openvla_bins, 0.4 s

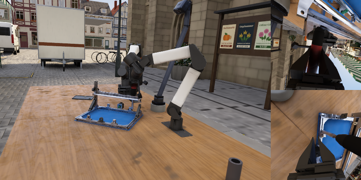R -14 71 1280, 4 97 -26, 0 -26 -97, 13. L -9 -25 1210, -14 23 96, -99 -5 -13, 31. Camera 408, 5 -98 -21

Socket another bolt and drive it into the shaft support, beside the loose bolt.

128 128 128 128 128 128 46 128 128 128 128 128 128 71
